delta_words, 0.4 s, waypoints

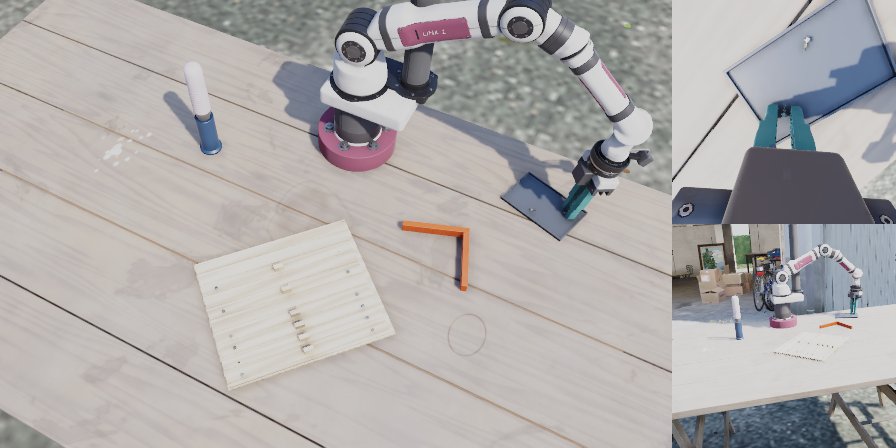R 473 1074 753, -15 99 -2, -13 0 99, 12. Camera 1091, 0 83 56, 100 0 0

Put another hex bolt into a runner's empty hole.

R right 2 up 2 away 1 tipaway 0
